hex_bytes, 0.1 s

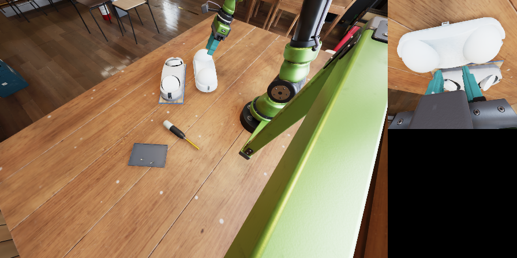R 79 377 650, -35 94 -3, 9 0 -100, 38. Camera 527, 0 88 47, 100 0 0

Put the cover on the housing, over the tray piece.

7CB7FC84C80C92F7F4978
